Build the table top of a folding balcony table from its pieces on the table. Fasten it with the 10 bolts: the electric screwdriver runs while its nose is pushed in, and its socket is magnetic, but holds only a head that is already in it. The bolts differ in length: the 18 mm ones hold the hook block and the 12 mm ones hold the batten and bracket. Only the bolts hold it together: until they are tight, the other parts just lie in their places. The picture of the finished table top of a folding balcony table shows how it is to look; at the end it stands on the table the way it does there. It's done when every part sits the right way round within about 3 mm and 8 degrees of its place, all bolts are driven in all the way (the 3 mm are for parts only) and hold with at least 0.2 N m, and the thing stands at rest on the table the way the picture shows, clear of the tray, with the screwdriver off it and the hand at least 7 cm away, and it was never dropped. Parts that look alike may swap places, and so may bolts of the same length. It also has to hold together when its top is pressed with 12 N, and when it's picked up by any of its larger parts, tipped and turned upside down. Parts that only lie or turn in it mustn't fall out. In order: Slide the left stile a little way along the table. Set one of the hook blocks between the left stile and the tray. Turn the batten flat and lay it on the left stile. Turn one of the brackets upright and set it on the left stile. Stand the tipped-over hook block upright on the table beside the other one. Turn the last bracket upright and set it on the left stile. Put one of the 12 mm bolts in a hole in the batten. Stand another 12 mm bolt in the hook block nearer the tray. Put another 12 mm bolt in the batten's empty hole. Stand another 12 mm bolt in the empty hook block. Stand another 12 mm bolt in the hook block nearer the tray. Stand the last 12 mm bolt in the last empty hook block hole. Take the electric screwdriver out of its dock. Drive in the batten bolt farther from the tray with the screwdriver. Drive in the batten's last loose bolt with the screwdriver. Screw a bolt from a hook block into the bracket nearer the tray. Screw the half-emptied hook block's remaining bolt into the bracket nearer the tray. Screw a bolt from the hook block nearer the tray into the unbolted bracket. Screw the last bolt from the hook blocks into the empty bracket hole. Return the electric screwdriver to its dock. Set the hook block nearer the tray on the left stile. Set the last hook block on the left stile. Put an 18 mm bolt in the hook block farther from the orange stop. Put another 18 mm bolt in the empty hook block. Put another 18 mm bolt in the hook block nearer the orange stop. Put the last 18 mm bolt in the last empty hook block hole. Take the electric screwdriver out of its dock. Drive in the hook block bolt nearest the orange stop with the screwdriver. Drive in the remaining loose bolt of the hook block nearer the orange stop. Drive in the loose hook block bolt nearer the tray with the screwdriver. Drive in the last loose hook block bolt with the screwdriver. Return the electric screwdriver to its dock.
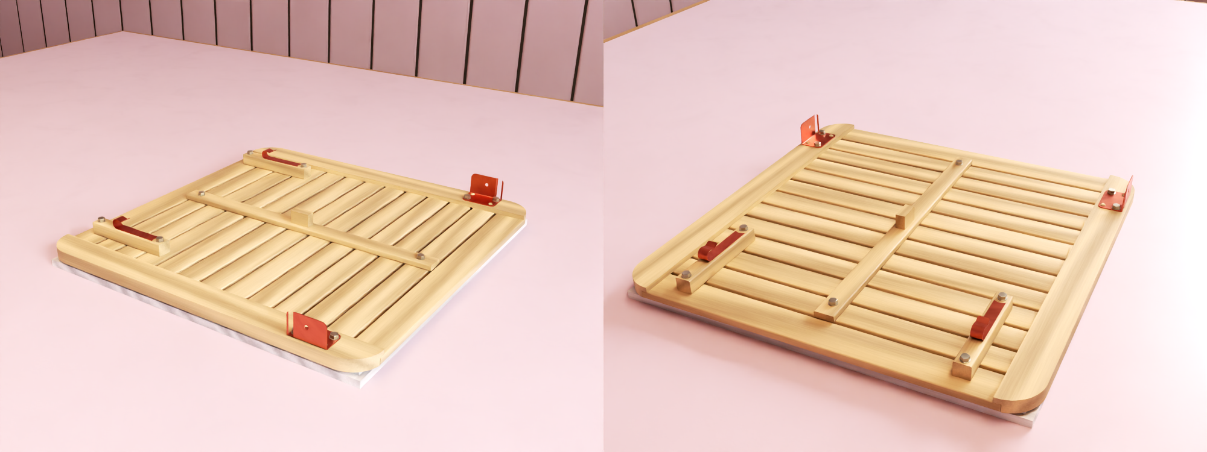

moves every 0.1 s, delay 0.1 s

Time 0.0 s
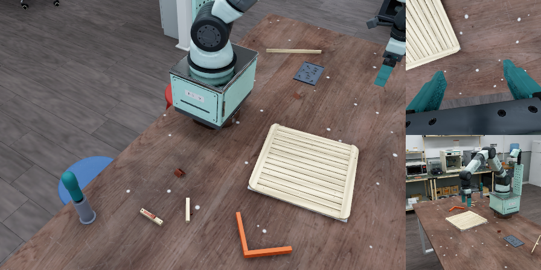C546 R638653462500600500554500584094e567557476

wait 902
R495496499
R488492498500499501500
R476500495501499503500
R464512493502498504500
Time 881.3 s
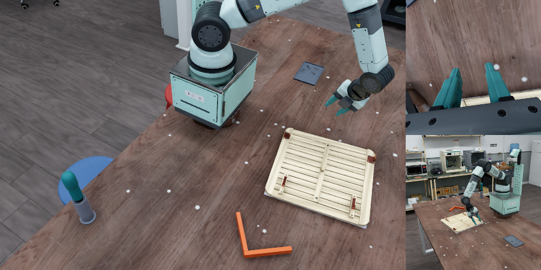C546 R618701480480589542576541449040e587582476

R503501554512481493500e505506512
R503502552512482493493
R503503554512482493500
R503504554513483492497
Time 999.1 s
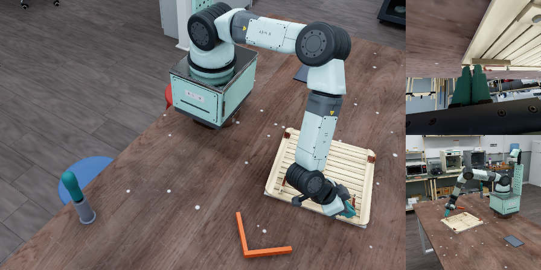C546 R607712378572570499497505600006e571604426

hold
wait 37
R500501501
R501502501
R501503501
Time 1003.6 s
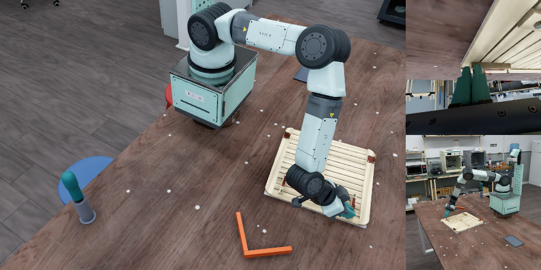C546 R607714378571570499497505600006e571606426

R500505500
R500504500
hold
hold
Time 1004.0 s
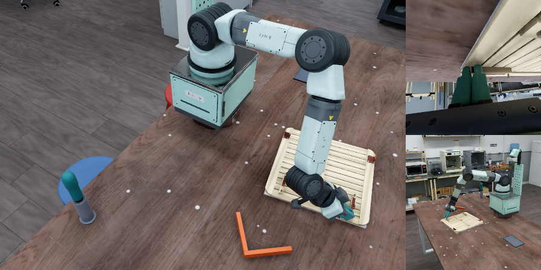C546 R607716378572570499497505600006e571607425

hold
hold
Re486492489
R500501500500500500508
hold
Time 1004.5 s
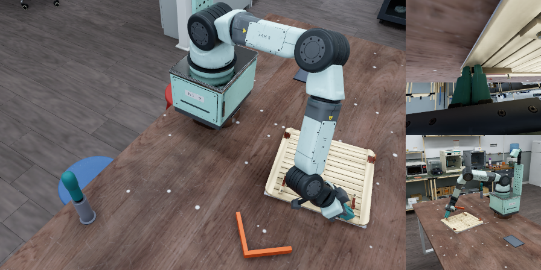C546 R607716378572570499497505600006e569606423

hold
R500500500
hold
hold
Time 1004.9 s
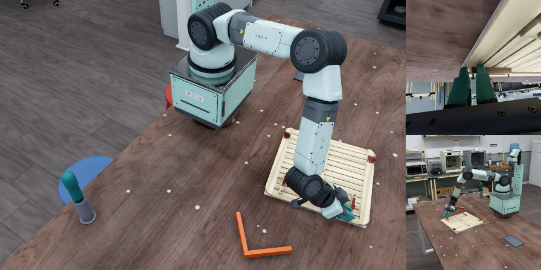C546 R607716378572570499497505600014e568606422

hold
hold
hold
hold
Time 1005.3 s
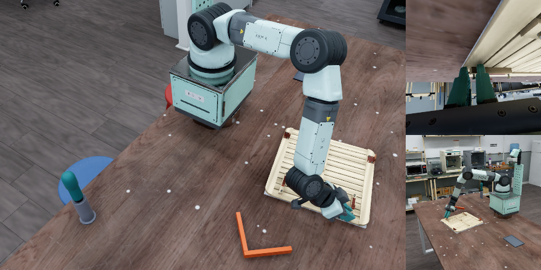C546 R607716378572570499497505600014e568606422

hold
hold
hold
hold
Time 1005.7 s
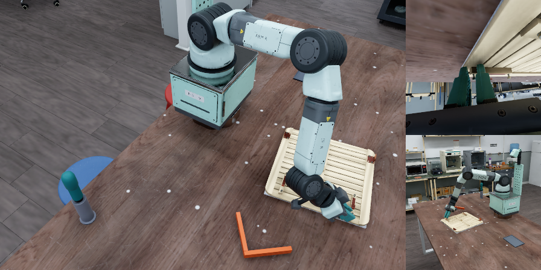C546 R607716378572570499497505600014e568606422

hold
hold
hold
hold
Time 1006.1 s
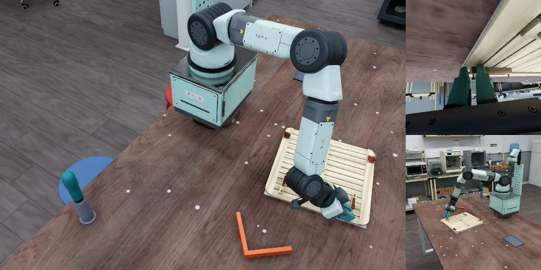C546 R607716378572570499497505600014e568606422

hold
hold
hold
hold
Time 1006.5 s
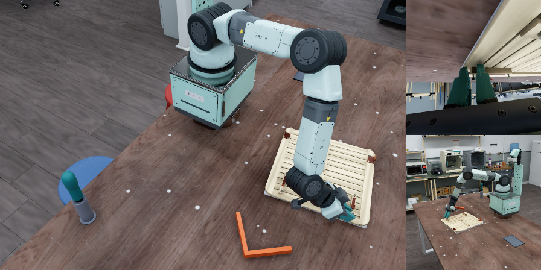C546 R607716378572570499497505600014e568606422

hold
hold
hold
hold
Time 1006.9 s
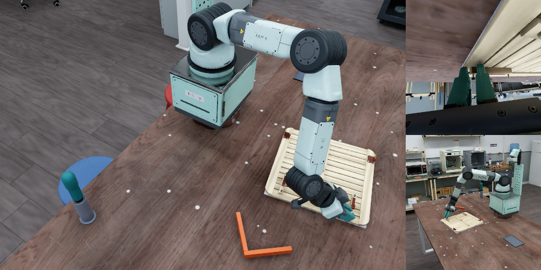C546 R607716378572570499497505600014e568606422

hold
hold
hold
hold
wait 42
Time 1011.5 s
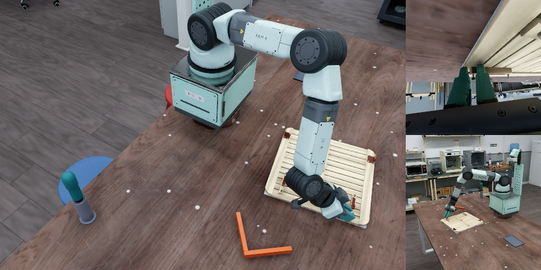C546 R607716378572570499497505600014e568606422

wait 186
R500494500
R500483499
R501475489495502498500
R502472472487505495500
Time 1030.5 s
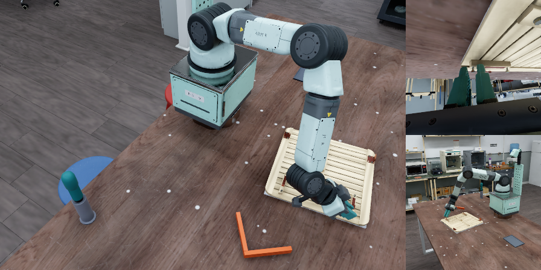C546 R608711377572569498497506600014e567603423

R500474459481508495500
R496477451478510495500
R491480449477511497500e503503501
R483483448477513499500
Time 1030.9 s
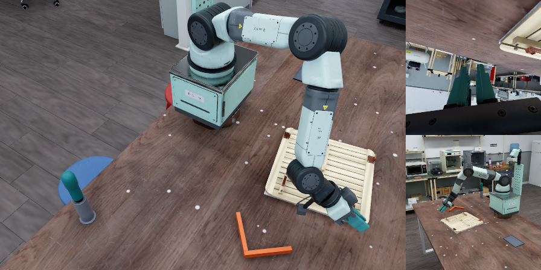C546 R607700359575560471510533594014e566598423

R477485449478514501500
R472487452480515503500
R467487455482516505500
R461487458484517507500e508511504
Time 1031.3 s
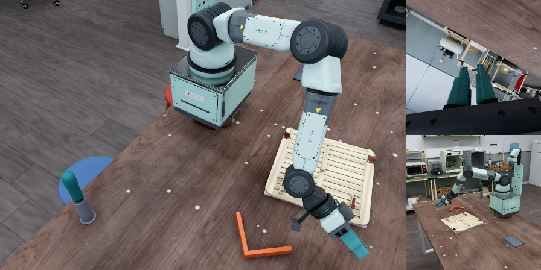C546 R596694338563548439526561575014e567601423

R456488462487517508500
R454487466490517508500
R451486469493517508503
R449486474496516507500
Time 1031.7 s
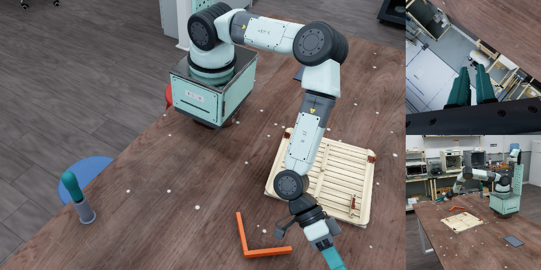C546 R577688322540542419534576556014e569604424

R448486479500515505507
R447485482505515503500
R446485486508514502504
R446486490509513501500
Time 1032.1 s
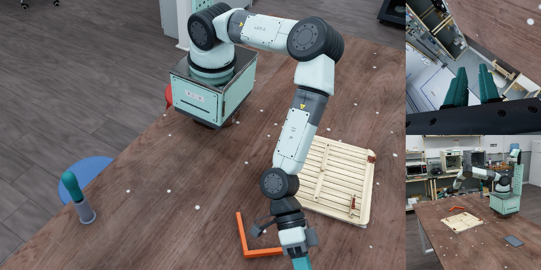C546 R554682313518546413541577550025e564600421

R446487493509512500503
R446487494509512499500
R445488496509513499504
R445489498510513498500
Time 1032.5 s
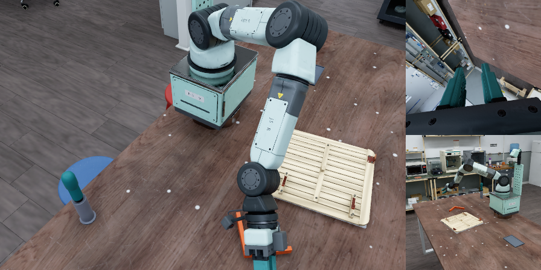C546 R530676310503557418550570551032e550589417

R444490501510513498504
R444489504510512498500
R444490507510512498503
R444490510510512497500
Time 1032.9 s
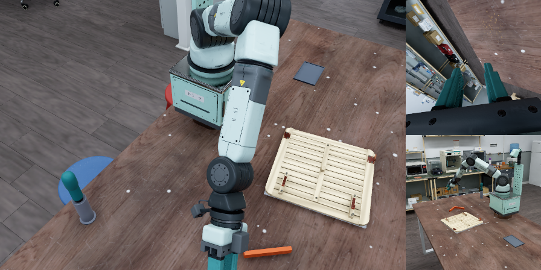C546 R505671311490569428562561550039e529579414

R448491514509512497503
R447490516509512497500
R449492518510512496504
R449493520510512495500
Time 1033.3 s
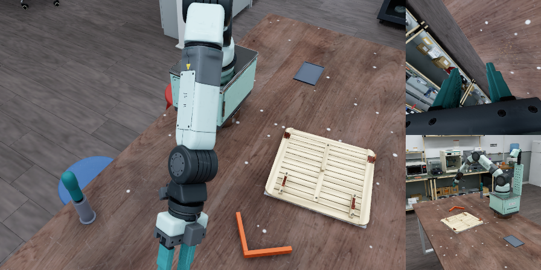C546 R482667318481579441573551545046e503571416

R450493522510512495504
R449493525510512495500
R453493527509512494504
R454494530509512494500
